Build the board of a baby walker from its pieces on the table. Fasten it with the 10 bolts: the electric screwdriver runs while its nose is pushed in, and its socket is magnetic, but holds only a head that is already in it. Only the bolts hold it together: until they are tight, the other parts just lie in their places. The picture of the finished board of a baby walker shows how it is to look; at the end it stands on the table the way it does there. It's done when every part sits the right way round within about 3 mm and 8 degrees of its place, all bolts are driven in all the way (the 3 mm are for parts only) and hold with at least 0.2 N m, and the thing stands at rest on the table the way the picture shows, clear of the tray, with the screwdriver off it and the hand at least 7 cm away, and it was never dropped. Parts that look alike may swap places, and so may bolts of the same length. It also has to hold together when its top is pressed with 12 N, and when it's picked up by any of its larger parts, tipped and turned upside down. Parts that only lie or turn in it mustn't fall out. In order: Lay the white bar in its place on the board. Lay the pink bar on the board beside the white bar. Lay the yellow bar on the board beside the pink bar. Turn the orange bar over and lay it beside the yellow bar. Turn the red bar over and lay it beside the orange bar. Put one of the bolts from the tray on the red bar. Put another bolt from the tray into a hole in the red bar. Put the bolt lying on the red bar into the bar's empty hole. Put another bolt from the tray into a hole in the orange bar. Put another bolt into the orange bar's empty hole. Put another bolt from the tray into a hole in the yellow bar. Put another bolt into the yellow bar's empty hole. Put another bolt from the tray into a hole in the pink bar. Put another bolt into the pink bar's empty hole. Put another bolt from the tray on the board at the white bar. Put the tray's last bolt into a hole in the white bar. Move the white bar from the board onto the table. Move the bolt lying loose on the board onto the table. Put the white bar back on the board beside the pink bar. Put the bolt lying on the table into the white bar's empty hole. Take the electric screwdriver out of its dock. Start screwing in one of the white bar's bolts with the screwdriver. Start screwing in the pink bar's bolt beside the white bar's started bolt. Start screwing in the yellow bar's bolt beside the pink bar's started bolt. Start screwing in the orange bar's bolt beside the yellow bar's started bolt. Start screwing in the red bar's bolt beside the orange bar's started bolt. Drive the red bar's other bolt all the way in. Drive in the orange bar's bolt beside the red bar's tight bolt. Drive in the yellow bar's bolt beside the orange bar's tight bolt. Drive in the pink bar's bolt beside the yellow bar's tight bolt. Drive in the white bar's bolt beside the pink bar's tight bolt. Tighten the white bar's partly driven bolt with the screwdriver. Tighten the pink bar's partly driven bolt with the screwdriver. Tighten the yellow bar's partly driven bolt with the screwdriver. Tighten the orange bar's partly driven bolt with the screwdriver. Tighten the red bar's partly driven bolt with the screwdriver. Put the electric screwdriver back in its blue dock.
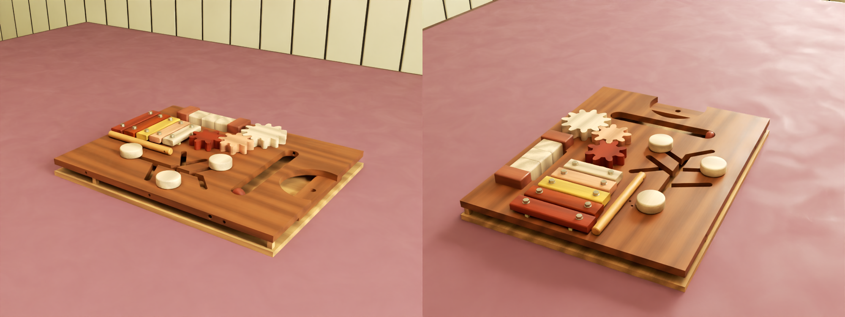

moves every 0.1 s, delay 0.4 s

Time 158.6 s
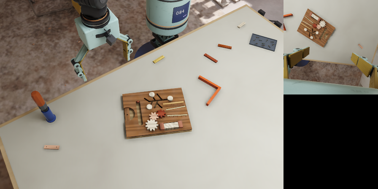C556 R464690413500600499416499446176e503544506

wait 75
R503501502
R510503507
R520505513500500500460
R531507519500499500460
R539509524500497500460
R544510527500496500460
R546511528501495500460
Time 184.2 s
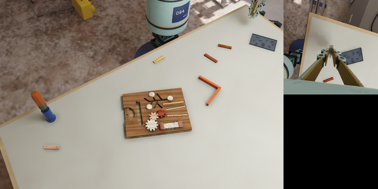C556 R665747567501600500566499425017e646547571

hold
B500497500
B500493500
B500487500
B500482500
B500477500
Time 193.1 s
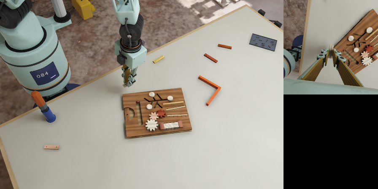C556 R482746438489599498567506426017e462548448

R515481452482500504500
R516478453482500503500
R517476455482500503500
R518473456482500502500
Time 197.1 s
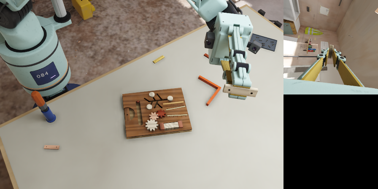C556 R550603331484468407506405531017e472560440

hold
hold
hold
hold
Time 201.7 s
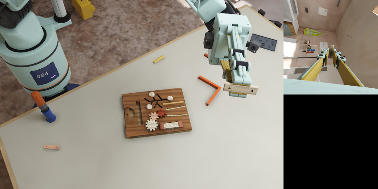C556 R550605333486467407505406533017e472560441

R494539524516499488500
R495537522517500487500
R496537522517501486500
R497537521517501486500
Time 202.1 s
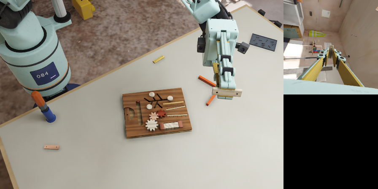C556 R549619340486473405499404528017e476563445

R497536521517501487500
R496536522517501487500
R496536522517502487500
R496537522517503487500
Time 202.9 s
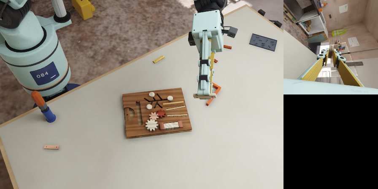C556 R545651361485520403461409487017e472556457

R496537520517505488500
R495537519517505488500
R495537519518505489500
R496538519518506489500
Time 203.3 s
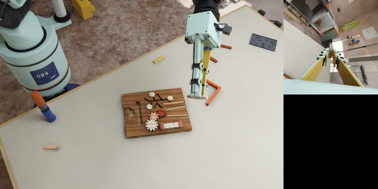C556 R544666370486542410444422473017e469552460

R496538519518507489500
R496538518517508490500
R495538518517508490500
R495540519518508490500
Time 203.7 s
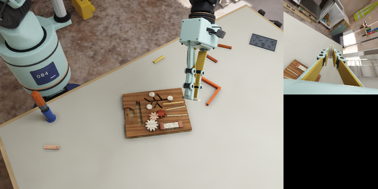C556 R542681378488561422430439463017e467550459

R495540519518508491500
R495539518518508492500
R495539517518509492500
R495538518518509492500
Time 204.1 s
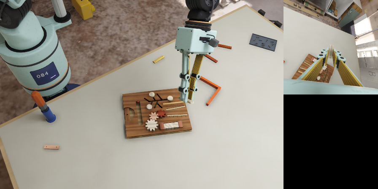C556 R541697386490578438418458461017e466550456

R495539517518509492500
R495539517518509493500
R495539516518510494500
R496540516518510495500
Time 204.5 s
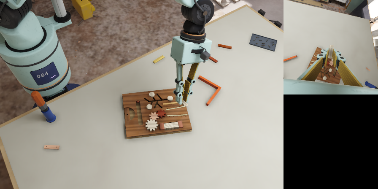C556 R539713393493590457409476465017e466551451

R497543516517510495500
R496547515515509496500
R496548513512507497500
R497545511509504497500
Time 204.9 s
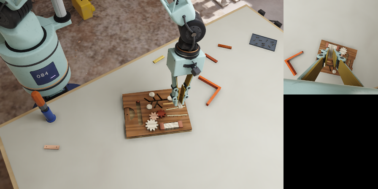C556 R538727400496597476404490474017e468555443

R498538508506502498500
R497531504
R497523501
R498515500
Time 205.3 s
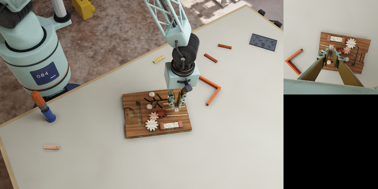C556 R537747406499600496401498486017e474564434

R499507500
R499503500
hold
R500500500
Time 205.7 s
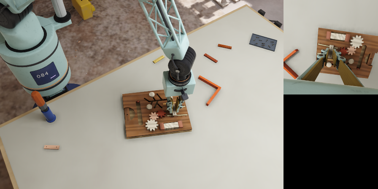C556 R536759408500600500401500487017e479573430

hold
hold
hold
hold
hold
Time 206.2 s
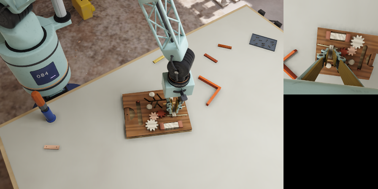C556 R536760408501600500401501487017e480574430

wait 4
R500501500
R500503500
R499505500
R499505500
R499504500
hold
R500501499500500500519
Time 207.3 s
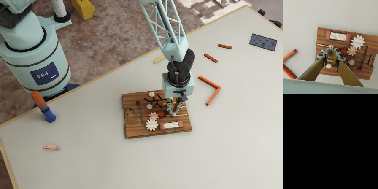C556 R536761408500600500401500487017e480574430

hold
hold
hold
hold
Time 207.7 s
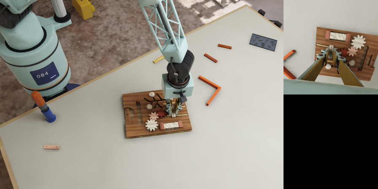C556 R536762408500600500401500487017e481575429

hold
R501500501500500503500
R502498501499500508500
R503497501498500513500
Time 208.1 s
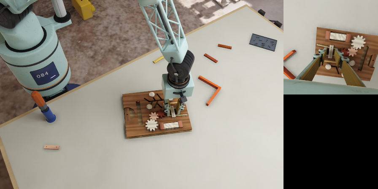C556 R536762408500600500401500487036e481575429

R503496500497500515500
R502498500498500514500
R499499500498500511500
R496500499498500507500
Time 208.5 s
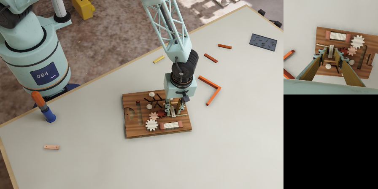C556 R536762408494600500401494487036e482577430

R492499499
R489500499
R489500498
R491500498
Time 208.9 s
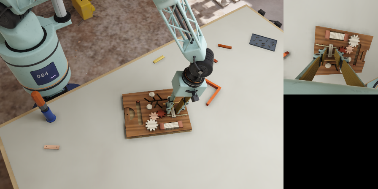C556 R536761408477597498404477487036e488584433

R492500499500500501500
R493500499
R495500500
R497500500
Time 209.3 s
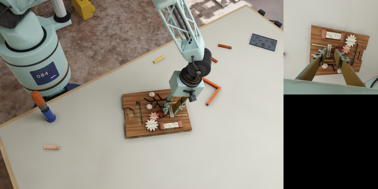C556 R533761408475597497404475487036e488583433

hold
hold
hold
hold
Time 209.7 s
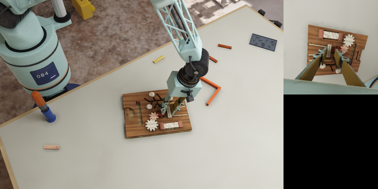C556 R530761407475597497404475488036e487582433

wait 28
R501495501
R503487501
R496479495500501499496
R481478485500502499500
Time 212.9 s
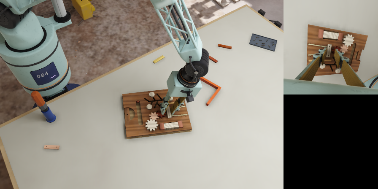C556 R530761407475597497404475488036e487582433

R464482476500504498500
R455488473499507497500
R451493472499509497500
R451496473499510497500
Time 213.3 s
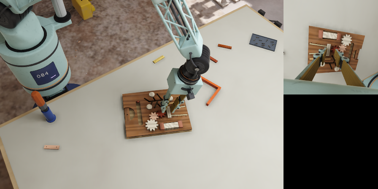C556 R529755406475597496404475488031e485579433

R451498473498510497500
R452500474498510497500
R452500474498510498500
R452500474499510498500
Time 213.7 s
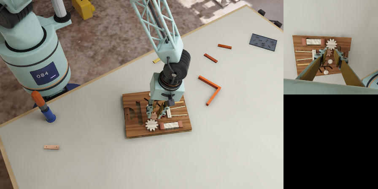C556 R511751395480598498402480498032e473568425

R452498475499510497500
R450498474499510497500
R449499474499510498500
R449500475499510498500
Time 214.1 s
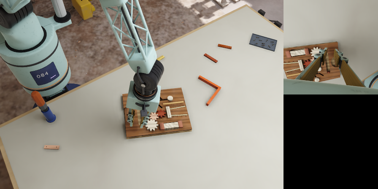C556 R491750384485599498402486513032e461561415

R450500475499511498500
R450498474499511497500
R450498473499510497500
R450500473499510498500
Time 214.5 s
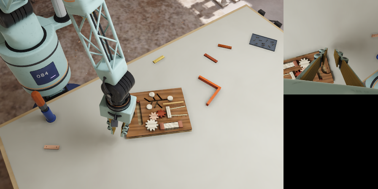C556 R470750373491600499404492527032e447556403

R451503475500510498500
R453504475500509498500
R457506478500507499500
R465508481499504500500
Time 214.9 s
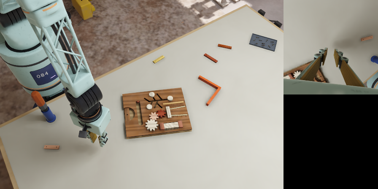C556 R449750362497600500409498541032e431553392

R474511486499502501500
R484513491
R492511495
hold
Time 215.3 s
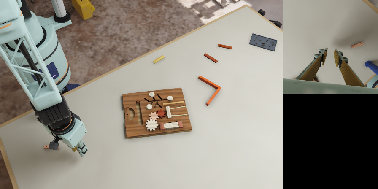C556 R430751352501600500415501552032e415553381

hold
R501500500
hold
hold
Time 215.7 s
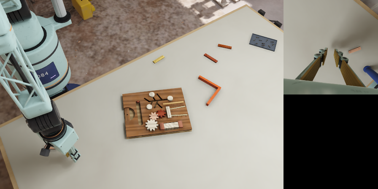C556 R424756349501600500415501553032e410557374

hold
hold
hold
hold
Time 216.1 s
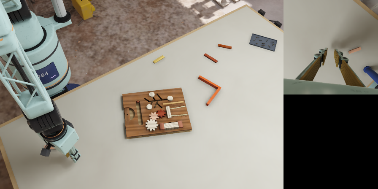C556 R424756349500600499415500553032e411557374

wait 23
R498495501500501500500
R495489502500502499500
R490490506499506499500
R484498509500513500500
R481505511500517500500
R481506510500519500500
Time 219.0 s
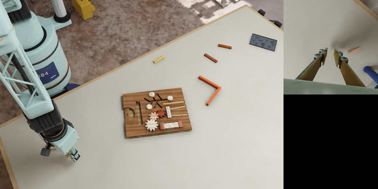C556 R424756349500600499415500553032e411557375

R482506510500520500500
R483506509500520500500
R482506509500520500500
R482506509500520500500
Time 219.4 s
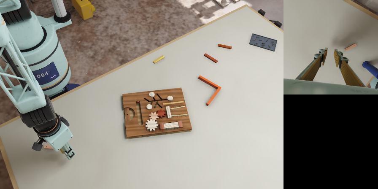C556 R418754352501600499425501566032e407554375

R482506509500519500500
R483506509500519500500
R483506510500519500500
R482507509500520499500
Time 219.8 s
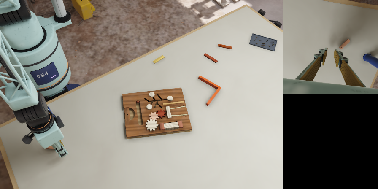C556 R410756356501600498447503584032e403555373

R482507510501519499500
R484506509501518499500
R486507508501515500500
R486509508501511501500
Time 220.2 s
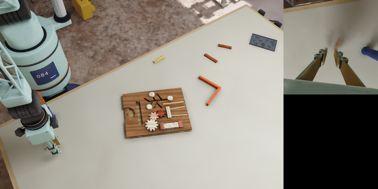C556 R403759359501600497472503596032e399556370

R490511505502507501500
R495511502
R499508500
hold
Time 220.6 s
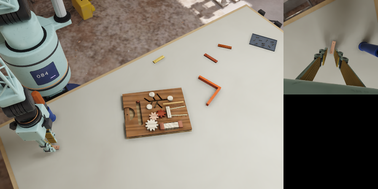C556 R396761363502600498497502600032e395559366

R501500500500500501500
hold
hold
hold
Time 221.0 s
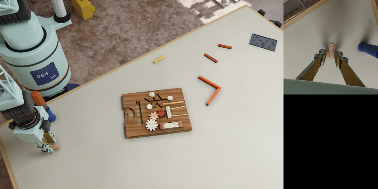C556 R393766365502600499504501600032e394563362

hold
hold
hold
hold
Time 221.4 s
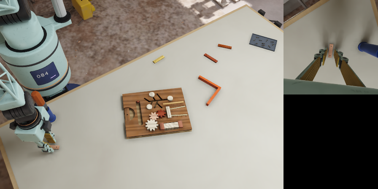C556 R394766365501600499504501600032e395563362

hold
R500500500500500500495
R499502499
R499504499
R499506499
R499506500
R500505500
R500504500
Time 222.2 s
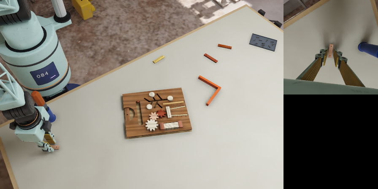C556 R393766364501600499504501600027e395564362

hold
R500501499
hold
hold
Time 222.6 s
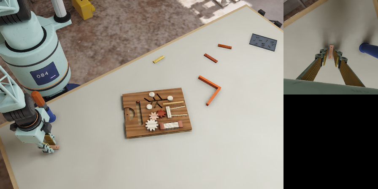C556 R393768364500600500504500600027e395566359

hold
R500501500500500500473
hold
hold
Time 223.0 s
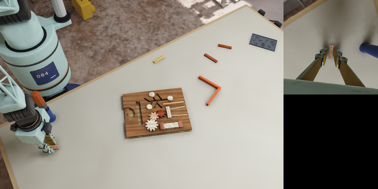C556 R393769364500600500504500600027e395566359

hold
hold
hold
hold
hold
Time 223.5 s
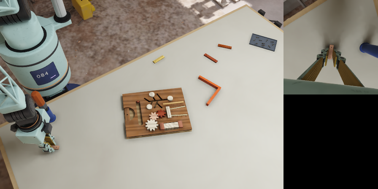C556 R393769364500600500504500600017e395566359

hold
hold
hold
hold
